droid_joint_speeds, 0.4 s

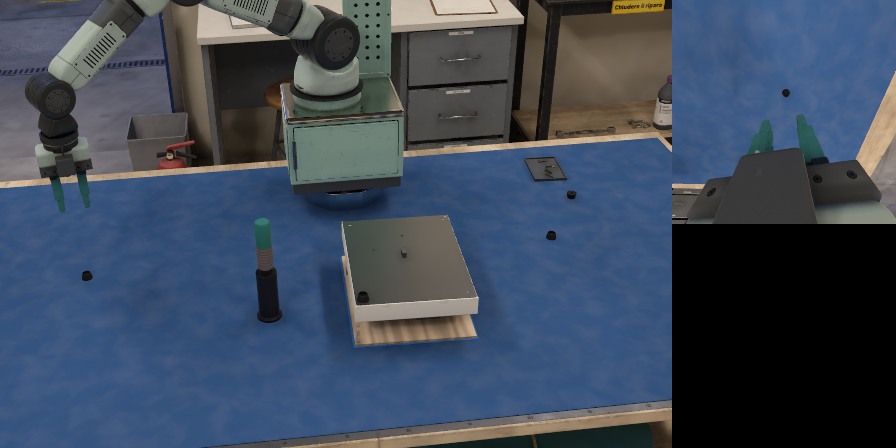R joints 64 54 3 73 -4 54 -73, 281 -557 182, 0 1 -100, 22 -97 -1, 36. Camera 1823 -196 1024, -85 8 -52, 11 99 -3

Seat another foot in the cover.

[0.01, 0.40, -0.02, -0.08, -0.01, -0.32, 0.01, 0.62]
